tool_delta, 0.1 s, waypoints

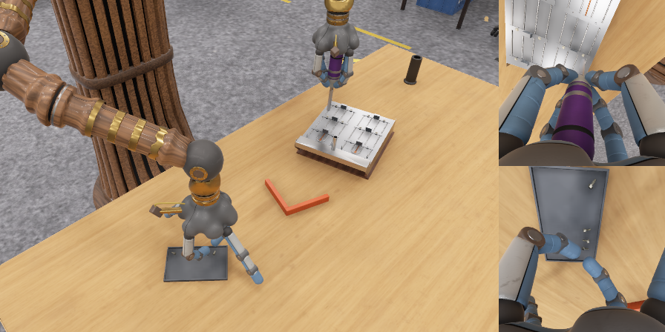R -89 836 620, 0 100 0, 64 0 76, 12, tips 0 -16 162, 146 0 157, 0 16 162, -146 0 158. L 250 678 1121, 5 100 -3, -82 2 -57, 19, tips 0 20 177, 22 1 178, 1 -18 177, -17 0 178. Base. Camera 1630, 0 68 74, 100 0 0

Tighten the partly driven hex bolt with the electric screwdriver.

R500499500500500500501t500500500i500500500m500500500r500500500 L500500499500500500485t503483490i467503477m504523485r519496488 B500500500
